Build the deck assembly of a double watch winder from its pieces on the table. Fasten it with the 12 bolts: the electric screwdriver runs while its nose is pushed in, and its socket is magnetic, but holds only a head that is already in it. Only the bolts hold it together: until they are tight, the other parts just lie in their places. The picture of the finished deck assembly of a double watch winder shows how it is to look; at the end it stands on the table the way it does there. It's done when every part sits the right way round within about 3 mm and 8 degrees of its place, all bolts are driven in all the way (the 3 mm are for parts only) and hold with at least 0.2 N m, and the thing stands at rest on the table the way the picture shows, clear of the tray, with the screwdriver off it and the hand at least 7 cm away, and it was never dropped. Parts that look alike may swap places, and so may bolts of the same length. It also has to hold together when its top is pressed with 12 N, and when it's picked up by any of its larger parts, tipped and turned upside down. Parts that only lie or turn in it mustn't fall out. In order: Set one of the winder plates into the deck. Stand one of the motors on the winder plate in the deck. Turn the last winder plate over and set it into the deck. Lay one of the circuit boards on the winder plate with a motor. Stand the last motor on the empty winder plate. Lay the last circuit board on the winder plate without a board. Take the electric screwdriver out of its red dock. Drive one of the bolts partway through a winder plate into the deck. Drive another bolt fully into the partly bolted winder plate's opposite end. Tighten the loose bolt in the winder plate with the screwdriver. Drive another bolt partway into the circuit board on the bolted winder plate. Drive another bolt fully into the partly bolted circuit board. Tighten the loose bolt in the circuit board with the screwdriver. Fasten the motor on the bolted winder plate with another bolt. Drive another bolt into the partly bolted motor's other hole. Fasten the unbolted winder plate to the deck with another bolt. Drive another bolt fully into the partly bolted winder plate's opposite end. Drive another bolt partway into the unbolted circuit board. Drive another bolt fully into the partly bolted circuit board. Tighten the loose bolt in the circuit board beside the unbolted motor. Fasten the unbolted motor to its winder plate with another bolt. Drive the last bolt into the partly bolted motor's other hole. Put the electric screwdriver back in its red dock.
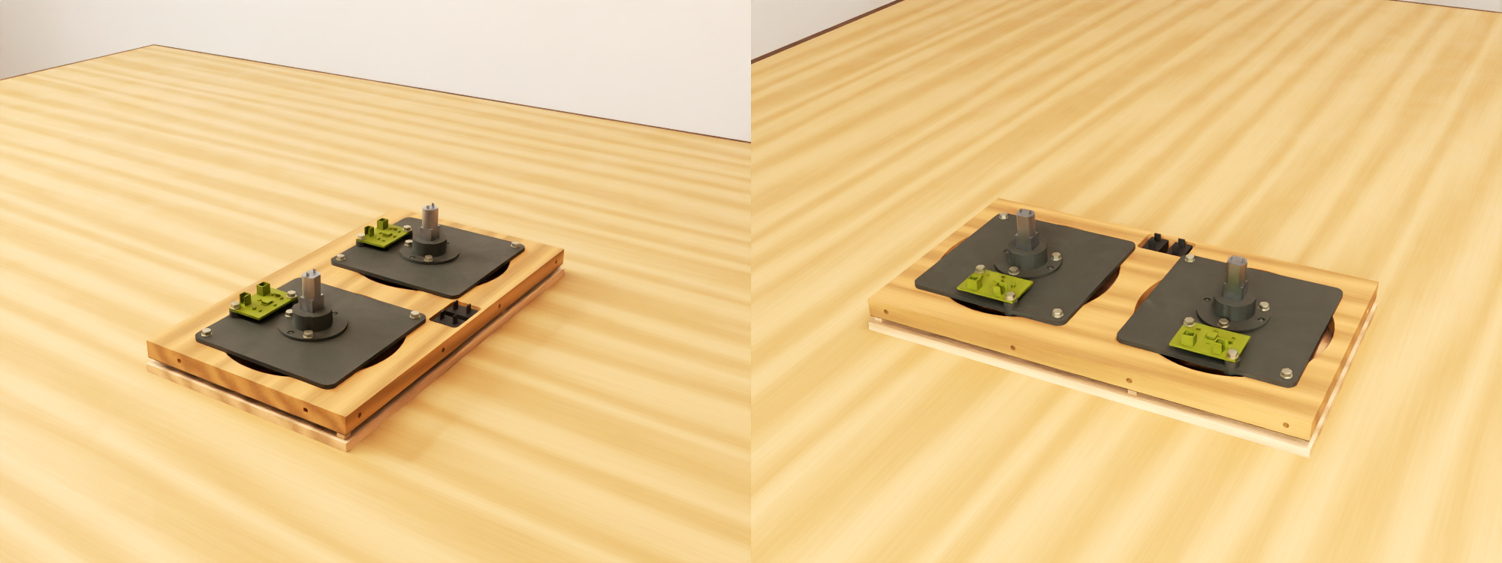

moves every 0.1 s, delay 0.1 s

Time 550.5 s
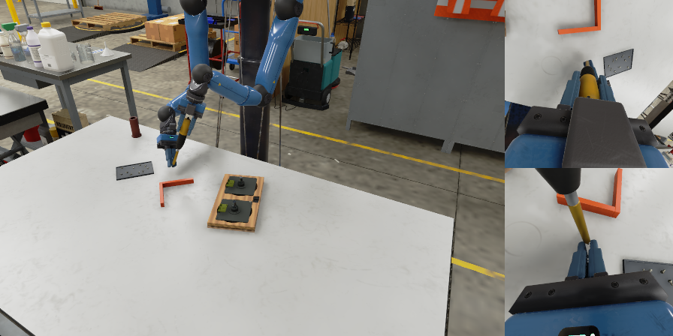C534 R419693538517566427418468452007e437643655 L435652536464592484407463502031e510636591

R498504501
R498505501
R499505500
R499504500
hold
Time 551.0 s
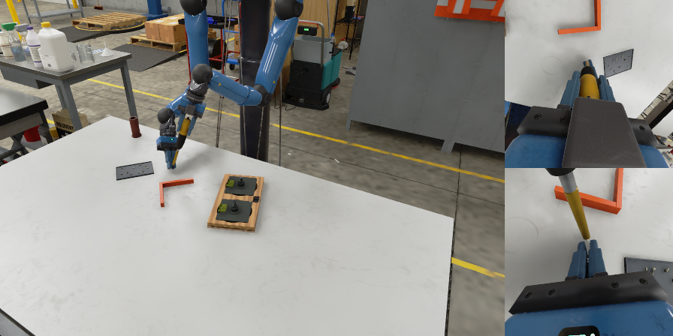C534 R418696538517566427418468452007e437643654 L435652536464592484407463502031e510636591

hold
hold
hold
hold
hold
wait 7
